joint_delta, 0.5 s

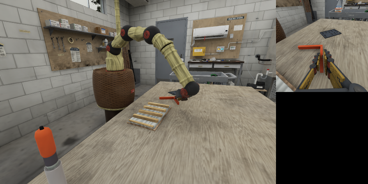R joints 19 63 26 54 39 87 25, 603 -14 803, -35 79 -51, 91 41 0, 12. Torso joints 261. Base. Camera 716 -967 1141, -41 86 -29, 91 42 -3

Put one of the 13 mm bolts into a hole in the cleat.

R499510499493500495498495 B500500500
